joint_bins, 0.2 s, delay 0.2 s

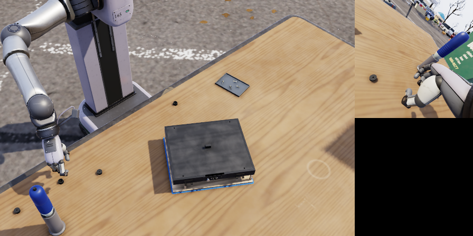R joints 113 78 57 70 -91 -45 34, 540 -521 838, 10 16 -98, 82 -57 -1, 19, tips 14 17 91, 14 61 92, 6 36 62, -8 34 55. Torso joints 656. Base. Camera 1203 -682 1788, -47 43 -77, 66 75 1

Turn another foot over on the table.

120 108 126 134 96 104 136 62 128 128 128 128 128 128 128 128 128 128 128 128 129 128 128 128
